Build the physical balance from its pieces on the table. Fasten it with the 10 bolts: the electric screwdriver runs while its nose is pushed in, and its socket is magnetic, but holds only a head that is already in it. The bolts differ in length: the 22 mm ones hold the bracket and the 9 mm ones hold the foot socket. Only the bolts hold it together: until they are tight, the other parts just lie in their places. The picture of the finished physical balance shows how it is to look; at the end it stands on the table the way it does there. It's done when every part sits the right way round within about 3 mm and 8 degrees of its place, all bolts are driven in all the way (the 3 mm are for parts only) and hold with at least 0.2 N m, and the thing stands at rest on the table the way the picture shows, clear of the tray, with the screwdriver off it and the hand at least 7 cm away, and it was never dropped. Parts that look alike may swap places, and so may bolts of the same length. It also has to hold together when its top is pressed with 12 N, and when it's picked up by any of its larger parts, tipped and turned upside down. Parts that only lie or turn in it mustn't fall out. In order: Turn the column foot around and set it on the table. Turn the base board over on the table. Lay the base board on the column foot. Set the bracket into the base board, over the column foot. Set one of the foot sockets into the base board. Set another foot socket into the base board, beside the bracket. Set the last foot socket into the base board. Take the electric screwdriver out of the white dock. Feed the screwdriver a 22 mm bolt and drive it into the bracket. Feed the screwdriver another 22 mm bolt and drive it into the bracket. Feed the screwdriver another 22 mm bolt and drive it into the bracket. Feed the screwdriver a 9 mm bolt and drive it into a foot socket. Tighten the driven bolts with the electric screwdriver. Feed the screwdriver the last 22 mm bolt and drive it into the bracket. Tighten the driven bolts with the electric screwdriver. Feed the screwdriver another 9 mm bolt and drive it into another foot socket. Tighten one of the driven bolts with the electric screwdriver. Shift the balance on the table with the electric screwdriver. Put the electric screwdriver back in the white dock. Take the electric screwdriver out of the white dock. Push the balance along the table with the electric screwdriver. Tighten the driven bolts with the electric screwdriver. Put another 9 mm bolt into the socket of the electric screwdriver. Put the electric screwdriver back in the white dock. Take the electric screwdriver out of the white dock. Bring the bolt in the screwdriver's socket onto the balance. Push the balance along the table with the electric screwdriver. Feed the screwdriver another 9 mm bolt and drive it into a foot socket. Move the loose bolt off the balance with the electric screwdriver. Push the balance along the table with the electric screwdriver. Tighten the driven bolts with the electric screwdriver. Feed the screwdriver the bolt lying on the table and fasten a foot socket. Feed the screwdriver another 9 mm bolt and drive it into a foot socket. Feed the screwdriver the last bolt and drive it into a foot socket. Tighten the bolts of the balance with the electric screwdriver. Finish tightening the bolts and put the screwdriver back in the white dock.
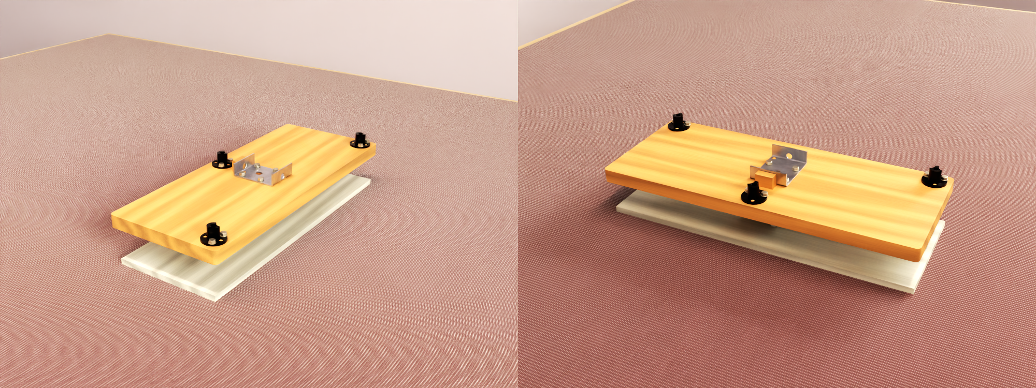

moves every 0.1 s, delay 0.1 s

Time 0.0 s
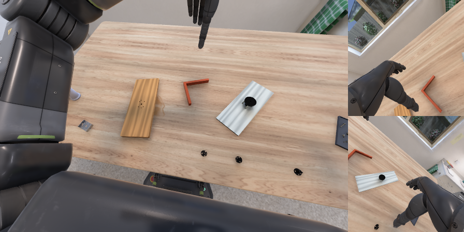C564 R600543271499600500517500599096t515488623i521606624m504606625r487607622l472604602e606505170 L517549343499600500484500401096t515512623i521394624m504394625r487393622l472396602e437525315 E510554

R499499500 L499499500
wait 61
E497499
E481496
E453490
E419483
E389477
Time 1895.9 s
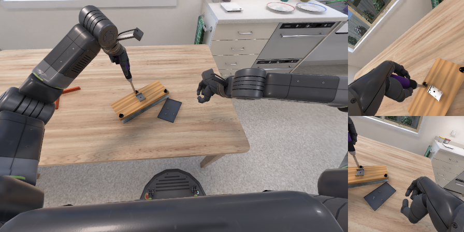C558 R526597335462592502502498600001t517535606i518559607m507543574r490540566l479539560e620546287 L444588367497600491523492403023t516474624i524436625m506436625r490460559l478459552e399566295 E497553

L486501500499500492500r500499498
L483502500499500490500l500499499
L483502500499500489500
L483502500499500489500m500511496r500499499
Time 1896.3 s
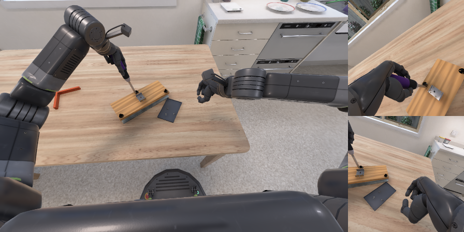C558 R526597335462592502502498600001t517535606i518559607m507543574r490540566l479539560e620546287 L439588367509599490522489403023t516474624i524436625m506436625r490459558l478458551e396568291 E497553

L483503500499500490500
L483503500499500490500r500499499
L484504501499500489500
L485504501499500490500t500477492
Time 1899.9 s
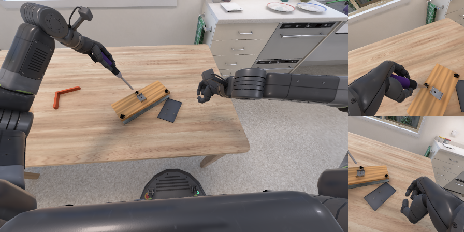C558 R526597335462592502502498600001t517535606i518559607m507543574r490540566l479539560e620546287 L428583368536593488517481403023t515474624i524436625m506436625r490458557l478458551e388569284 E497553

hold
hold
hold
hold
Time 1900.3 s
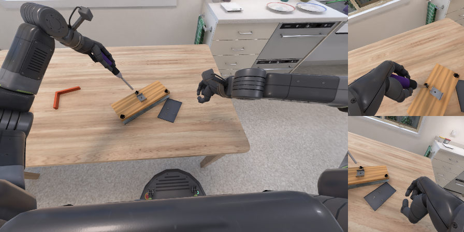C558 R526597335462592502502498600001t517535606i518559607m507543574r490540566l479539560e620546287 L428583368536593488517481403023t515474624i524436625m506436625r490458557l478458551e388569284 E497553

hold
hold
hold
hold
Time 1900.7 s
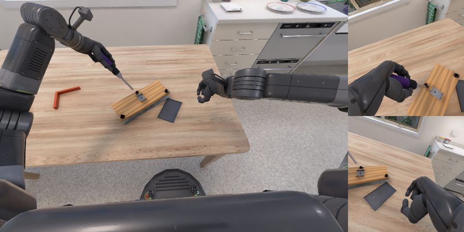C558 R526597335462592502502498600001t517535606i518559607m507543574r490540566l479539560e620546287 L428583368536593488517481403023t515474624i524436625m506436625r490458557l478458551e388569284 E497553

hold
hold
hold
hold
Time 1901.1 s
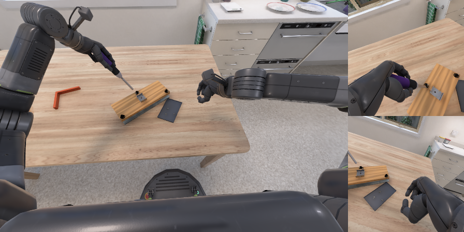C558 R526597335462592502502498600001t517535606i518559607m507543574r490540566l479539560e620546287 L428583368536593488517481403023t515474624i524436625m506436625r490458557l478458551e388569284 E497553

hold
hold
L500497499
L500495498
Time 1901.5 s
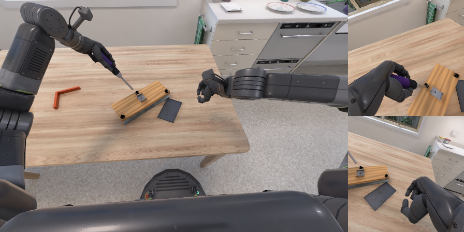C558 R526597335462592502502498600001t517535606i518559607m507543574r490540566l479539560e620546287 L428583368536593488517481403023t515474624i524436625m506436625r490458557l478458551e388569284 E497553

L501492497500499501500
L504487492501499504500
L507483485501499509500
L511478475501498515500
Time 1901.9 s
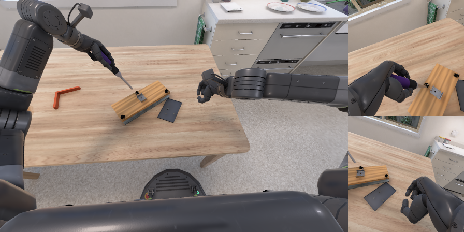C558 R526597335462592502502498600001t517535606i518559607m507543574r490540566l479539560e621546287 L429580365531595489520482404023t515474624i524436625m506436625r490458557l478458551e388567284 E497553

L514476468501497519500
L515478467502497521500e501480505
L514482470501497520500e502477506
L510488477501498515500e501479505
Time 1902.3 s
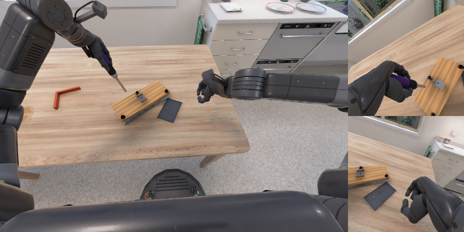C558 R526597335462592502502498600001t517535606i518559607m507543574r490540566l479539560e620546287 L433573355508599492527490404023t515474624i524436625m506436625r490458557l478458551e388562285 E497553

L507493485500499510500r500499499
hold
L501497497
hold
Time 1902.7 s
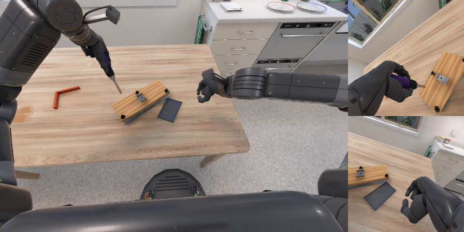C558 R526596335462592502502498600001t517535606i518559607m507543574r490540566l479539560e620546287 L435570350496600492529494405023t515474624i524436625m506436625r490457557l478458551e388556287 E497553

Lt501477492
hold
hold
B498497503
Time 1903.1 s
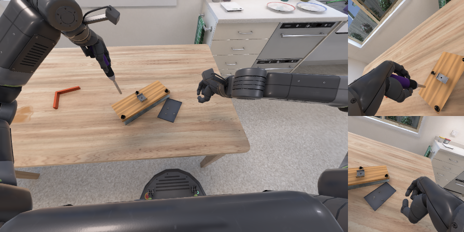C558 R526597334462592502502498600001t517535606i518559607m507543574r490540566l479539560e620546287 L435570350496600492529494405023t515474624i524436625m506436625r490457557l478458551e388556287 E497553

B494487513
B488475525
B483463537
B479454545
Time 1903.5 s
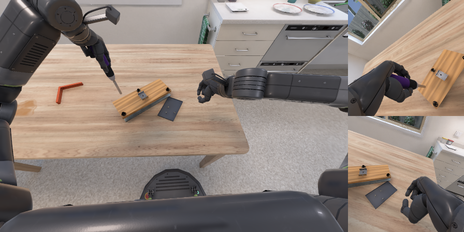C558 R529596333462593502501499600001t517535606i518559607m507543574r490540566l479539560e623546285 L437570348496600492529493405023t515474624i524436625m506436625r490457557l478458551e391556287 E497553

B476447552
L501498500 B475444555
B476444555
B477447553
